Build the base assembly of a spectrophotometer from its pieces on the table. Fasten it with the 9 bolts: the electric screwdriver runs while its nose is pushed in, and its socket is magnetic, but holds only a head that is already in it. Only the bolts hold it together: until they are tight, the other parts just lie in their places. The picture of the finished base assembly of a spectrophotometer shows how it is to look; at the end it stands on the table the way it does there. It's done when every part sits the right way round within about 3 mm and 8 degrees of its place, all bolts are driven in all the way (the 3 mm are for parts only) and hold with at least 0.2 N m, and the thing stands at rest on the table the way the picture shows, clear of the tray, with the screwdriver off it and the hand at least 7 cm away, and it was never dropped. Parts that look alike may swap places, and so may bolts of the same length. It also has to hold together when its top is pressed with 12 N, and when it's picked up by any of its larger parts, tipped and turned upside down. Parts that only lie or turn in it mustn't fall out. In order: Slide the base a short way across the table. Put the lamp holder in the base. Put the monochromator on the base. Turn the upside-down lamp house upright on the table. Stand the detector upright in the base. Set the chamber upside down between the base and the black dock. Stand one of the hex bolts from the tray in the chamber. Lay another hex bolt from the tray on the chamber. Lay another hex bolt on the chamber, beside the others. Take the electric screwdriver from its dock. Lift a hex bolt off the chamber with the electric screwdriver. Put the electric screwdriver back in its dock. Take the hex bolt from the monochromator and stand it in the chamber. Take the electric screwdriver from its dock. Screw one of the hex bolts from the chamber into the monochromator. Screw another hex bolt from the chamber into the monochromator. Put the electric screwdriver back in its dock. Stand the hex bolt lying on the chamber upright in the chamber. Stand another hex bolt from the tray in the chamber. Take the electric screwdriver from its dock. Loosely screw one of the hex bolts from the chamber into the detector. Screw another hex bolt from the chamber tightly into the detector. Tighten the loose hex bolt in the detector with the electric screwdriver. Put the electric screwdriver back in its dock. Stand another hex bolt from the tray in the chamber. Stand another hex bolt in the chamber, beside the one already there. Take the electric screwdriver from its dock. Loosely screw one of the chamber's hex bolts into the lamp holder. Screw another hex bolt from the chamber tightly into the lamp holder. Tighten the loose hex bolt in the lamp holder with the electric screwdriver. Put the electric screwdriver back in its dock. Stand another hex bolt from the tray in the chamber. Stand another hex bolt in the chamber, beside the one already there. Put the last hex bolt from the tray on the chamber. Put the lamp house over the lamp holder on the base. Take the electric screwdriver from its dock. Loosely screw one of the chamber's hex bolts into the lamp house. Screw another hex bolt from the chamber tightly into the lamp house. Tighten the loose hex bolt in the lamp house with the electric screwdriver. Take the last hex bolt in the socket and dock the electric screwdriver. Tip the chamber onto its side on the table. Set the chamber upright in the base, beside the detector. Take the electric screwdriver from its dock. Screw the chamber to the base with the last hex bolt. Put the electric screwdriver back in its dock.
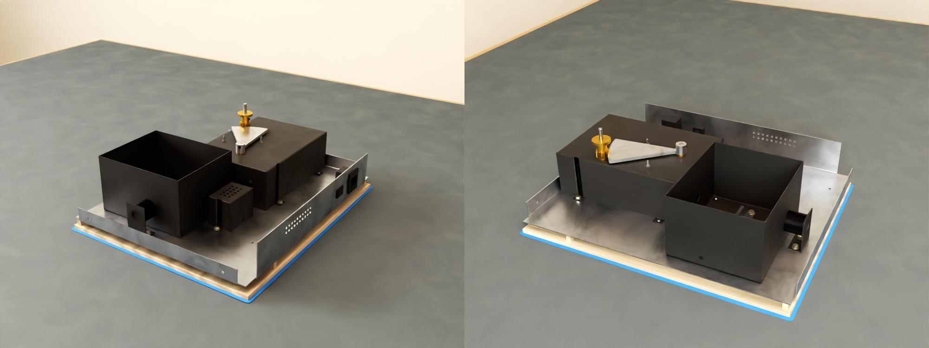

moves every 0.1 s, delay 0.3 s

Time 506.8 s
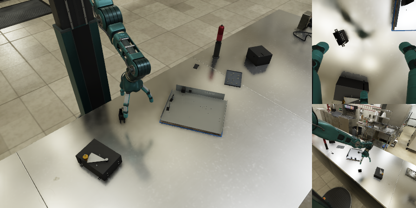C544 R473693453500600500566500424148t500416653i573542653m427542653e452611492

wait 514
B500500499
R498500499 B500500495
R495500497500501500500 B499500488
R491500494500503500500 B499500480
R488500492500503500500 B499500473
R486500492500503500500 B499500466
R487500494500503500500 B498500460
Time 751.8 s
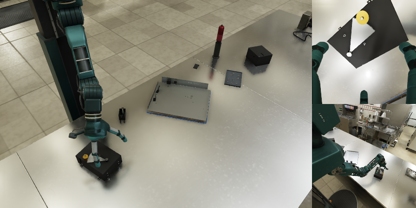C544 R442711402510600500517498599148t500416652i573542653m427542653e419688473

R497503500
hold
hold
hold
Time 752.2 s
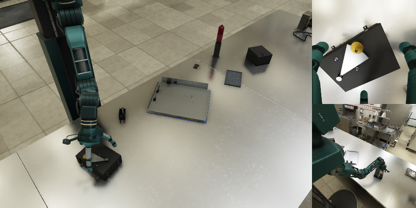C544 R434717402499600501509499600148t500416652i573542653m427542653e418690475

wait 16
R500502500
R500507500499500499500
R500512500498501499500
R500513500
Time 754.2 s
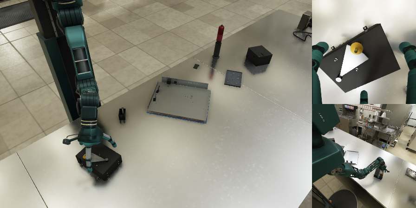C544 R434717402499600500509500600148t500416652i573542653m427542653e418690475

R501511500
R500509500
R500507500
hold
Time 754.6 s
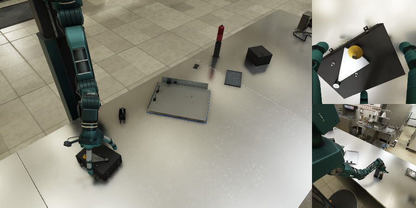C544 R434722402500600499510501599148t500416652i573542653m427542653e417692477

hold
hold
hold
Rt500502500i499499500m501499500
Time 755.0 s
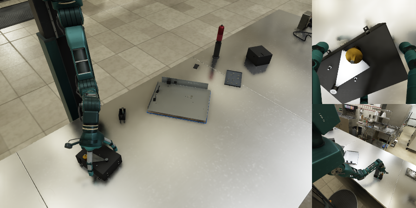C544 R434724402500600499510501599147t500418652i571541653m429541653e417692478

Rt500506500i496498500m504498500
hold
Rt500505500i496498500m504498500
Rt500503500i497498500m503498500
Rt500503500i497498500m503498500
Rt500502500i497498500m503498500
Rt500503500i497498500m503498500
Ri497498500m503498500
Rt500503500i500500499m503498500
Rt500503500i501501500m499501500
Rt500501501i497498501m503499501
Rt500513502i480489503m519489502
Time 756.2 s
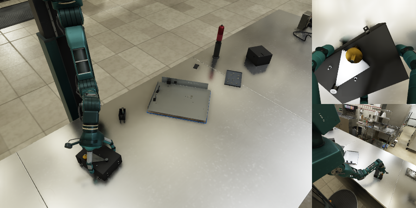C544 R434724402500600499510501599131t500427653i565538653m436537653e417692478

Rt500525502i464479501m536479500
Rt500532500i457475497m543475497
hold
Ri459477497
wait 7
Rm542475497
hold
hold
Ri459477497
Ri459477497
Ri459477497m542475497
Ri459477497m542475497
Ri459477497m542475497
Ri459477497m542474497
Ri459477497m542474497
Ri459478497m542474497
Ri459478497m542474497
Ri459478497m542474497
Ri459478497m542474497
Ri459478497m542474497
Ri459478497m542474497
Ri459478497m542474497
Ri459478497m542474497
Ri459478497m542474497
Ri459478497m542474497
Ri459478497m541474497
Ri459478497m541474497
Ri459478497m541473497
Ri459478497m541473497
Ri459478497m541473497
Ri459478497m541473497
Ri459478497m541473497
Ri459478497m541473497
Rt499531500i459478497m541473497
Rt499531500i459478497m541473496
Rt499531500i459478497m541473496
Rt499531500i459478497m541473497
Rt499531500i459478497m541473497
Rt499531500i459478497m541473497
Rt499531500i459478497m541473496
Rt499531500i459478497m541472496
Rt499531499i459479497m541472496
Rt499531500i459479497m541472497
Rt499531500i459479497m541472496
Rt499531500i459479497m541472496
Rt499531500i459479497m541472496
Rt499531500i459479497m541472496
Rt499531500i459479497m541472496
Rt499531500i459479497m541472496
Rt499531500i460479497m541472496
Rt499531500i460479497m541472496
Rt499531500i460479497m541472496
Rt499531500i460479497m542472496
Rt499531500i460479497m542471496
Rt499531500i460479497m542471496
Rt499531500i460479497m542471496
Rt499531500i460479497m542471496
Rt499531500i460479498m542471496
Rt499531500i460480498m542471496
Rt499531500i460480498m542471496
Rt499531500i460480498m542471496
Rt499531500i460480498m542471496
Rt499531500i460480498m542471496
Rt499531500i460480498m542471496
R501497500t499531500i461480498m542471496
R501493500t499531500i461480498m542471496
R501487499t499531499i461480497m542471495
R500482500t499531499i461480497m542470495
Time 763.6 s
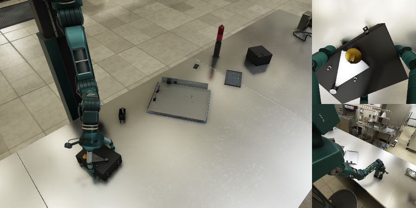C544 R434724402500600499510501599125t500429653i561535654m438536653e417692478

R500480501t499531500i461480498m542470496
R500482501t499531500i461480498m542470496
R500488500t499531500i461480498m542470496
Rt499531500i461480498m542470496
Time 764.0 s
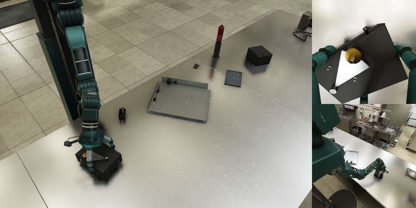C544 R434718402500600499510501599125t500429653i561535653m438536653e418691476

Rt499531500i461480498m542470496
Rt499531500i462481498m542470496
Rt499531500i462481498m542470496
R500499500t499531500i462481498m542470495
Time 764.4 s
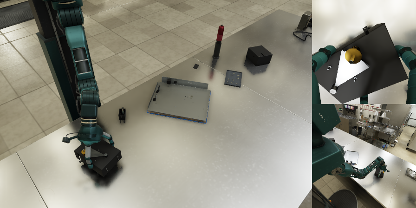C544 R434715402500600499510501599125t500429653i561535653m438536653e418690475

Rt499531500i462481498m542470495
R500499500t499531500i462481498m542470495e499497503
Rt499531500i462481498m542470495
Rt499531500i462481498m542470495e498492506
Rt499532500i462481498m542470495e497490507
Rt499532500i462481498m543469495e497488507
Rt499532500i462481498m543469495e497487508
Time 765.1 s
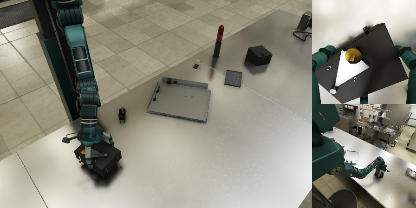C544 R434715402500600499510501599125t500429653i561535653m438536653e418688476

R500499500t499532500i462481498m543469495e497483508
Rt499532500i462481498m543469495e497484508
Rt499532500i463481498m543469495e497484507
Rt499532500i463481498m543469495e497483507
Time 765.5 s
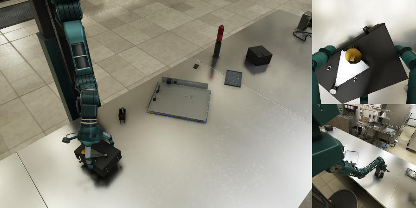C544 R434715402500600499510501599125t500429653i561535653m438536653e417682478

Rt499532500i463481498m543469495e498483507
Rt499532500i463481498m543469495e498482506
Rt499532500i463481498m543469495e498482506
Rt499532500i463481498m543469495e498482505
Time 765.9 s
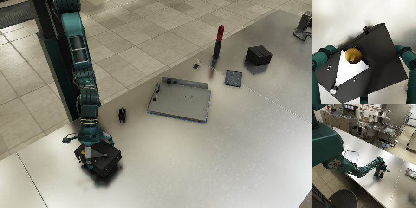C544 R434715402500600499510501599125t500429653i561535653m438536653e416675481

Rt499532500i463482498m543469495e498482504
R500497500t499532500i463482498m543469495e499483504
Rt499532500i463482499m543469495e499484503
Rt499532500i463482499m543468495e499486503
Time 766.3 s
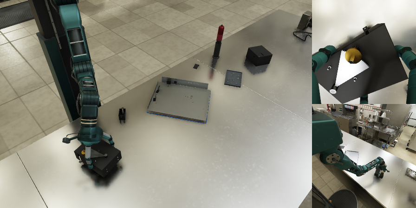C544 R434715402500600499510501599125t500429653i561535653m438536653e415666482

Rt499532499i463482498m543468494e499488502
Rt499532499i464482498m543468494e499490502
Rt499532499i464482498m543468494
Rt499532500i464482499m543468495e499494502
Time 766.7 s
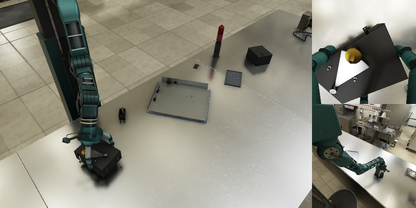C544 R434715402500600499510501599125t500429653i561535653m438536653e415660483

Rt499532500i464482499m543468495
R500497500t499532500i464482499m543468495
Rt499532499i464482498m543468494
Rt499532500i464482499m543468495
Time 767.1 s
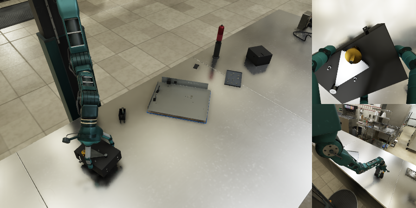C544 R434715402500600499510501599125t500429653i561535653m438536653e415657483

Rt499532500i464482499m543468495
Rt499532500i464482499m543468495
Rt499532500i464482499m543468495
Rt499532500i464482499m543468495
Rt499532500i465482499m543468495
Rt499532500i465482499m543468495
Rt499532500i465483499m543468495
Rt499532500i465483499m543468495
Rt499532500i465483499m543468495
Rt499532500i465483499m543468495
Rt499532500i465483499m543467495
Rt499532500i465483499m543467495
Rt499532500i465483499m542468495
Rt499532500i465483499m542468495
Rt499532500i465483499m542468495
Rt499532500i465483499m542467495
R504498506499499500500t499532500i466483499m542467495
R510497513t499532500i466483499m542467495
R517495523501498500500t499533500i466483499m542467495
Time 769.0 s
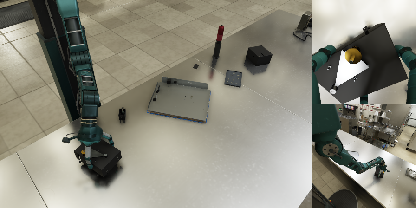C544 R434715402500600499510501599125t500429653i561535653m438536653e415657483

R524493530501497500500t499533500i466483499m542467495
R528493536501496500500t499533500i466483499m542467495
R530493539501496500500t499533500i466483499m541468495
R530493540502496500500t499533499i466483499m541468495
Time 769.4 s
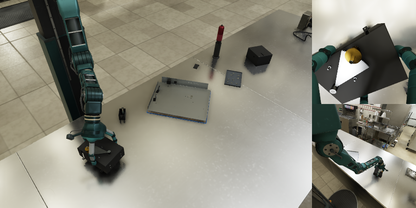C544 R440714409500600499508501600125t500429653i561535653m438536653e417660489

R530493539502496500500t499533500i466484499m541467495
R530493539502496500500t499533500i466484499m542467495
R531493540502496500500t499533500i466484499m542467495
R531493540501496500500t499533499i467484499m541467495
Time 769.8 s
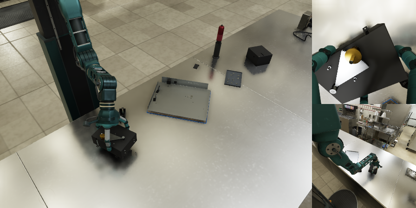C544 R453711425499600501502499600125t500429653i561535653m438536653e419664499

R531494540501496499500t499533499i467484499m541467495
R530494540502496499500t499533499i467484499m541467495
R530493540502495500500t498533500i467484499m541467495
R530493540501495500500t498532500i467484499m541467495
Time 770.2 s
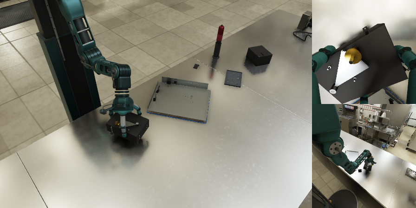C544 R467709442499600502496498600125t500429653i561535653m438536653e422665506

R530493540501496499500t498532500i467484499m541467495
R531494541501496499500t498533499i467484499m542467494
R531494541501496499500t498533499i468484499m542466494
R530496541500496500500t498533499i468484499m541467494
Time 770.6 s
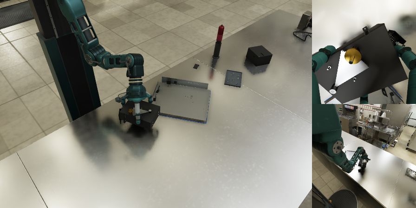C544 R480707459498600504489496599124t500429653i561535653m439535653e427665511

R529497541500496500500t498533499i468485499m541467495
R529498541500496499500t498532500i468485499m541467495
R529500541499496499500t498532500i468485499m540467495
R528501540498496499500t498532500i468485500m541467495
